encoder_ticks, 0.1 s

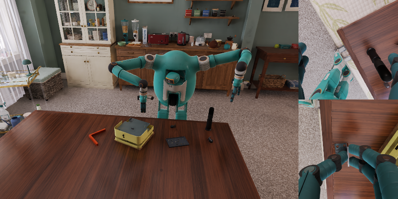R joints 70 75 -73 127 -99 77 -118, 346 -247 111, -1 0 -100, 99 10 -1, 0, tips 0 -8 145, 12 7 146, -12 7 147. L joints 78 111 -68 118 -73 84 -4, 332 441 272, 0 0 -100, 87 -50 0, 126, tips 0 75 145, 12 -74 147, -12 -74 147. Torso joints 481. Base. Camera 1716 -66 922, -89 -9 -46, -10 99 1
2840,2906,1218,3492,920,2924,707,0,0,-8,145,12,7,146,-12,7,147,2938,3311,1271,3386,1220,2998,2001,126,0,75,145,12,-74,147,-12,-74,147,481,0,0,2048

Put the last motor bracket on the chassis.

2851,2900,1241,3477,944,2944,869,0,0,-1,141,12,1,144,-12,0,144,2938,3311,1271,3386,1220,2998,2001,126,0,75,145,12,-74,147,-12,-74,147,481,0,0,2048
